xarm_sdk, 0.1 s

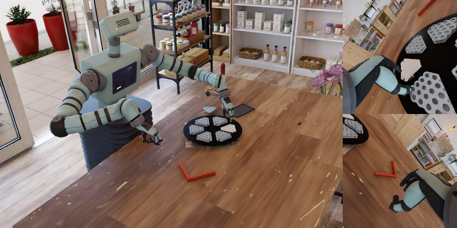R 504 -260 148, 0 0 -100, 98 18 0, 18, tips 14 18 91, 14 60 92, 5 36 62. L 608 240 65, 0 0 -100, -89 46 0, 29, tips 13 -10 105, 13 -66 105, 6 -37 62. Base. Camera 1389 -1215 1007, -55 68 -48, 80 59 -7
right.set_servo_cartesian([503.7, -259.6, 147.5, 179.9, -0.1, 100.1])
right.set_gripper_position(189)
right.move_thumb(13.8, 17.9, 90.7)
right.move_index(14.1, 60.3, 91.8)
right.move_middle(5.4, 36.5, 62.4)
left.set_servo_cartesian([607.7, 240.1, 65.3, -179.9, -0.2, -117.2])
left.set_gripper_position(302)
left.move_thumb(13.2, -10.4, 104.6)
left.move_index(12.9, -66.3, 105.2)
left.move_middle(5.6, -37.0, 62.0)
base.move(0.0, 0.0, 0.0)

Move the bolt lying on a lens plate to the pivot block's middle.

right.set_servo_cartesian([503.9, -259.5, 147.5, 179.8, -0.1, 100.1])
right.set_gripper_position(192)
right.move_thumb(13.5, 17.6, 90.5)
right.move_index(14.2, 60.4, 91.7)
right.move_middle(5.4, 36.5, 62.5)
left.set_servo_cartesian([607.8, 240.0, 65.2, -179.9, -0.2, -117.2])
left.set_gripper_position(211)
left.move_thumb(13.2, -17.4, 104.5)
left.move_index(12.9, -61.5, 105.1)
left.move_middle(5.5, -36.2, 61.5)
